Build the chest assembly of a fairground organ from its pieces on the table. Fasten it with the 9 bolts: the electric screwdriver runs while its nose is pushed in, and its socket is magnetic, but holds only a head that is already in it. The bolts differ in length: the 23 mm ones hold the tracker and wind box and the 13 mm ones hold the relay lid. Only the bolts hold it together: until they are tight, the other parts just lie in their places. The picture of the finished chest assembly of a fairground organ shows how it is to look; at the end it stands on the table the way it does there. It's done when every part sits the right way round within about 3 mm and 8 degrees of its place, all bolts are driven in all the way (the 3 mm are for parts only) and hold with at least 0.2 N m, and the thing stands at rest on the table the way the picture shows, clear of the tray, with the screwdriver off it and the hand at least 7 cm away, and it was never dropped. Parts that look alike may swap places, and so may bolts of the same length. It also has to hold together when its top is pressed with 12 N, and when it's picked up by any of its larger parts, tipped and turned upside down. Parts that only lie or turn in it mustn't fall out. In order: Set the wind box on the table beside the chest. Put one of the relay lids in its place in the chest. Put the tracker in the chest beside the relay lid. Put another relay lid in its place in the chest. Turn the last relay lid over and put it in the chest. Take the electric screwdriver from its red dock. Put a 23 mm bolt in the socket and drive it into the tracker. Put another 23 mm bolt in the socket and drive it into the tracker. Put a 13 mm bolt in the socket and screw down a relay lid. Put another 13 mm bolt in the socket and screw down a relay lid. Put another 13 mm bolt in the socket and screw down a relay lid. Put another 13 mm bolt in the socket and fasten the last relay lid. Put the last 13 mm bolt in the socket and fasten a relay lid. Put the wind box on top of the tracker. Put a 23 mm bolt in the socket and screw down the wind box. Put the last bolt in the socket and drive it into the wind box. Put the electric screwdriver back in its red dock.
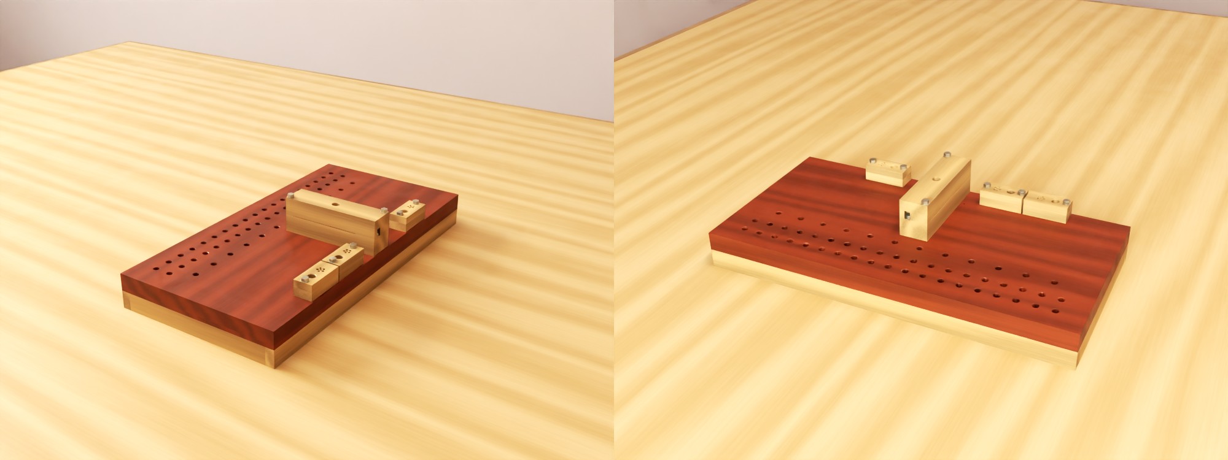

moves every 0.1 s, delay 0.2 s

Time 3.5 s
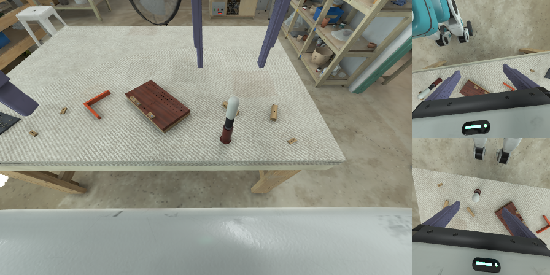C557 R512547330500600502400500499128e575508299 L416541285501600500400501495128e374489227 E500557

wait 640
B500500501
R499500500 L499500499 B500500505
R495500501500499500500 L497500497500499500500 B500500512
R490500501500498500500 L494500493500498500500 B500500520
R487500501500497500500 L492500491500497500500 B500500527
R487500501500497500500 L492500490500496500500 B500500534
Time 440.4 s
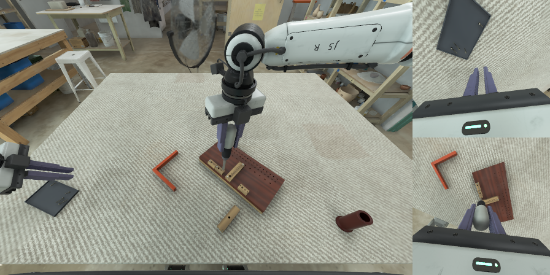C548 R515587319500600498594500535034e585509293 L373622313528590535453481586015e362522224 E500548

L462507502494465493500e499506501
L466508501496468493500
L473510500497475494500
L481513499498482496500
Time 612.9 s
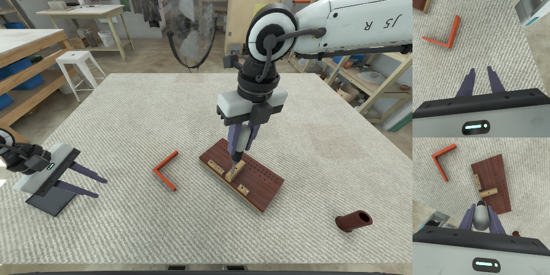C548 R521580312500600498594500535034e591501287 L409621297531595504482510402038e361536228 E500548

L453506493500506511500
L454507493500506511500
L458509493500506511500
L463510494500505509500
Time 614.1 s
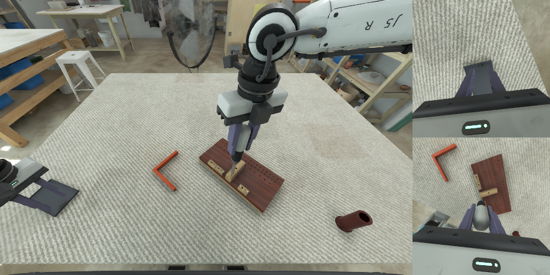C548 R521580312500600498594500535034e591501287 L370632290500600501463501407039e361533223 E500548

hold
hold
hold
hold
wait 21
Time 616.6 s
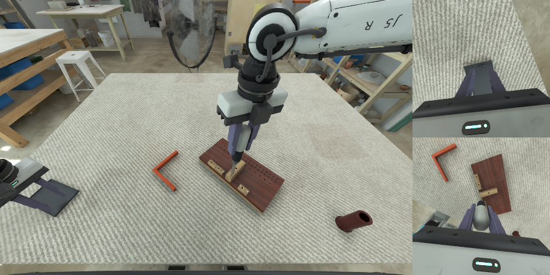C548 R521580312500600498594500535034e591501287 L370632290500600501463501407039e361533223 E500548

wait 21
L500500500500500500495
L500501500
L499503500
L499506499500500500505
L499507499
L499507499
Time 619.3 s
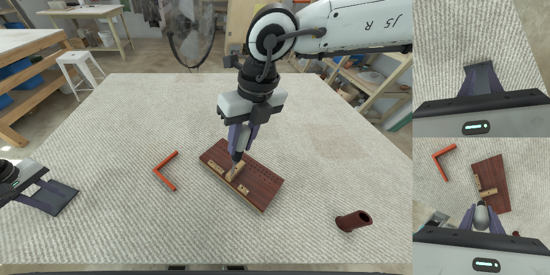C548 R521580312500600498594500535034e591501287 L370633290500600501463501407034e361533223 E500548

L500508499
L500509499
L500508500
L500506500
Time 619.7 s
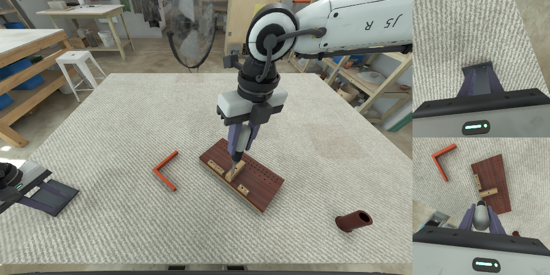C548 R521580312500600498594500535034e591501287 L370636290500600501463501407034e361534224 E500548

L500504500
hold
hold
L500501500500500500466
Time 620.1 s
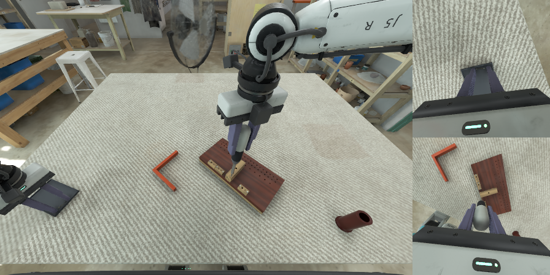C548 R521580312500600498594500535034e591501287 L370639290500600501463501407034e361535225 E500548

hold
hold
hold
hold
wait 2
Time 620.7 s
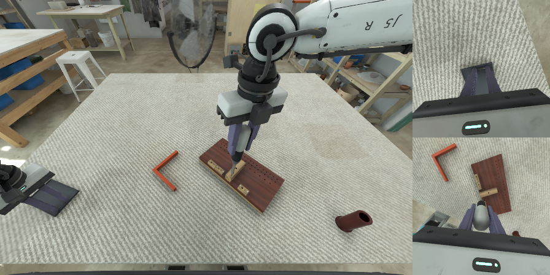C547 R521580312500600498594500535034e591501287 L369639290500600501463501407025e361535225 E500548

hold
hold
hold
hold
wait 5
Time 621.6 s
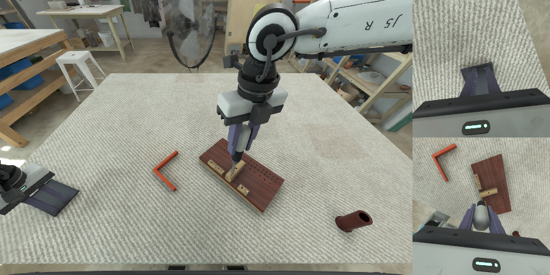C548 R521580312500600498594500535034e591501287 L369639290500600501463501407025e361535225 E500548

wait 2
L500498500
L500495501
L497492502
L494493503
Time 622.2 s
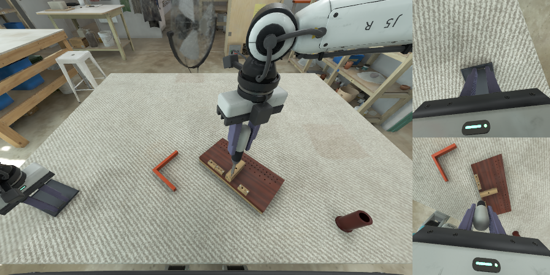C548 R521580312500600498594500535034e591501287 L370638290500600501463501407025e361534224 E500548

L493499503
L495505502
L498507500
L499505500
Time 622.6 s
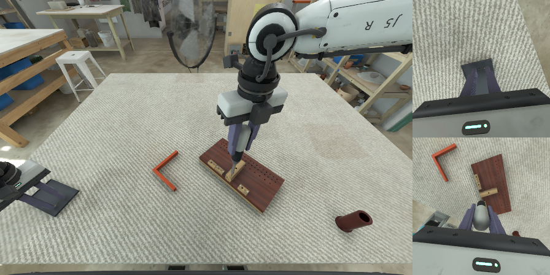C548 R521580312500600498594500535034e591501287 L367637291500600501463501407025e361534224 E500548

L500503500
L500501500500500500515
L500500500500500500510
hold
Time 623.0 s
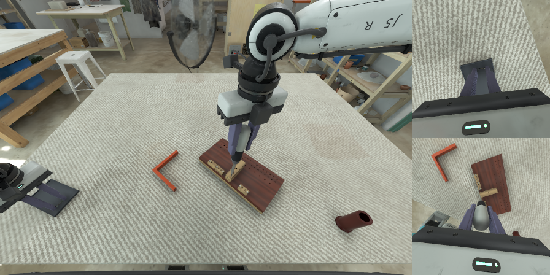C548 R521580312500600498594500535034e591501287 L367639291500600501463501407025e361535225 E500548

hold
hold
hold
hold
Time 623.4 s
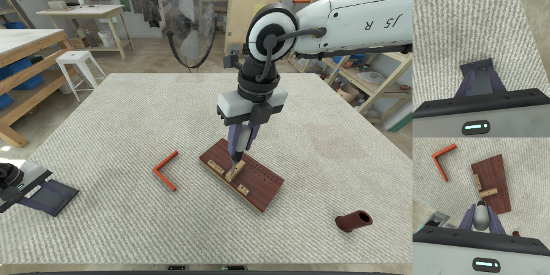C548 R521580312500600498594500535034e591501287 L367639291500600501463501407035e361535225 E500548

L500496500
L500492500
L500490501500505500500
L500490501500510500494
L501494501499518500500
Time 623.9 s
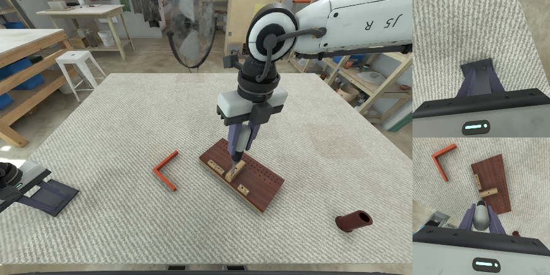C548 R521580312500600498594500535034e591501287 L367637291500600501463501407035e361534225 E500548

L502497501499526500489
L502498502500530500500
L501498501500530500496
L502499501500530500500
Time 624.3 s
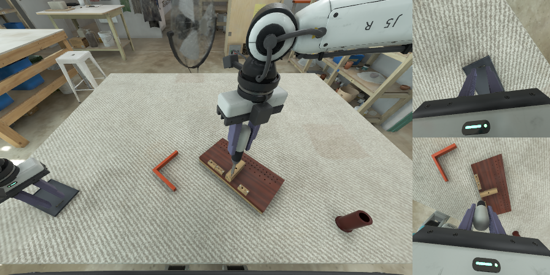C548 R521580312500600498594500535034e591501287 L367634291500600501440501420024e361534224 E500548

L502499501500530500496
L502498502500530500500
L501498502500529500497
L501499501500525500500
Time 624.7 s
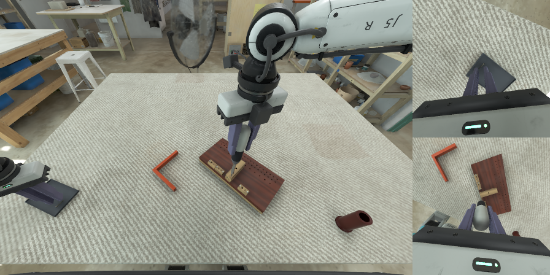C548 R521580312500600498594500535034e591501287 L367633292501600501410501456016e361534225 E500548

L501499501500520500500
L501499500500512500500
hold
hold
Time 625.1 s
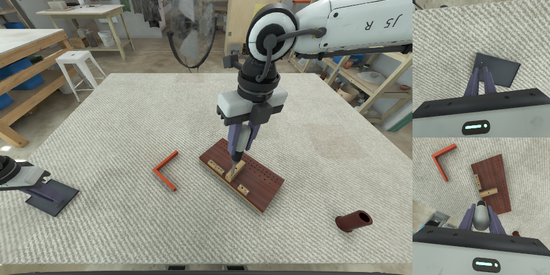C548 R521580312500600498594500535034e591501287 L367632293501600501400501492013e361534225 E500548

hold
hold
hold
hold
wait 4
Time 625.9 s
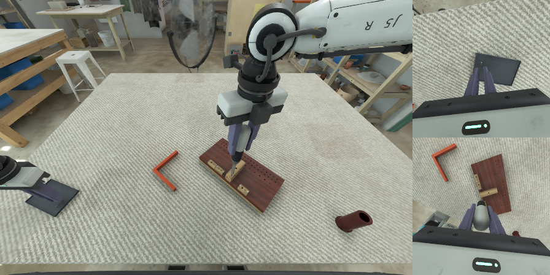C548 R521580312500600498594500535034e591501287 L367632292501600500400501496013e361534225 E500548

hold
hold
hold
hold
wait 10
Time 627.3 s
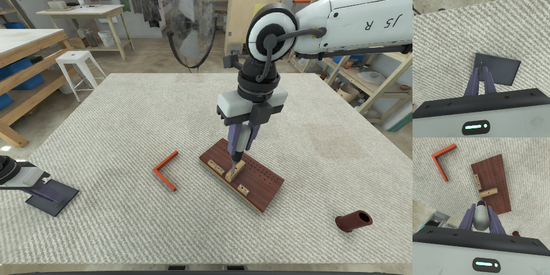C548 R521580312500600498594500535034e591501287 L367632292501600501400501496013e361534225 E500548

hold
hold
hold
hold
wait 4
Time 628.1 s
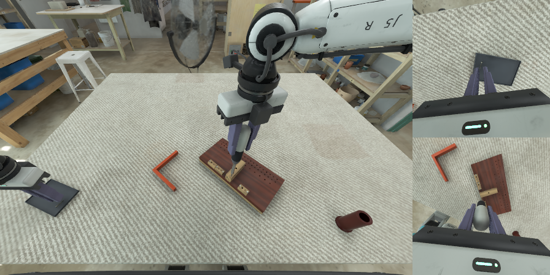C548 R521580312500600498594500535034e591501287 L367632292501600501400501496013e361534225 E500548

hold
hold
hold
hold
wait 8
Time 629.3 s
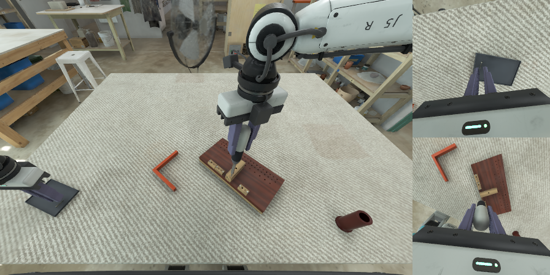C548 R521580312500600498594500535034e591501287 L367632292501600501400501496013e361534225 E500548

hold
hold
hold
hold
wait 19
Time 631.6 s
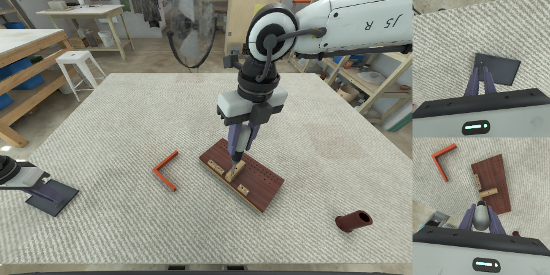C548 R521580312500600498594500535034e591501287 L367632292501600501400501496013e361534225 E500548

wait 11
L500500500500500500504
L500500501502500500500
L500501501505500500500
L499502499509500500500
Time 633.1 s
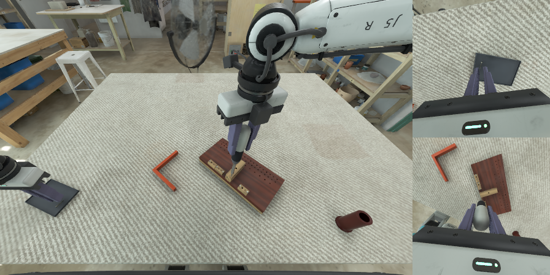C548 R521580312500600498594500535034e591501287 L367632293501600501400501496013e361534225 E500548

L500502499512500500500
L500501500514500500500
L500502501514501499500e503487480
R500500499 L500502500513501499500
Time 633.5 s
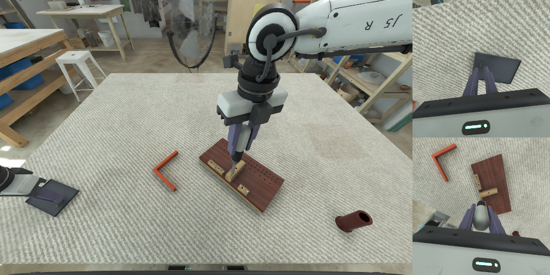C548 R521580312500600498594500535034e591501287 L367633293500599515400501496017e362529220 E500548

R500501499 L500501500513500500500
R500502500 L500502499512500500500
R500504500 L500503499511500500500
R500504500 L500505500507500500500
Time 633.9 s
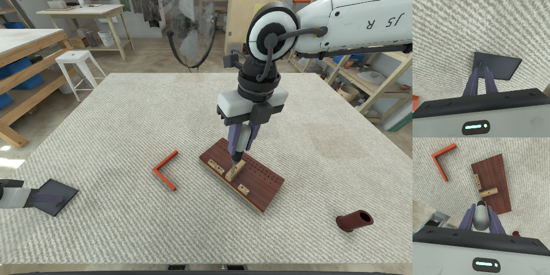C548 R521580311500600498594500535034e591501287 L366634293501594535400502497017e363523212 E500548

R500503500 L500507500
R500502500 L500507500
R500502500 L499506500
hold
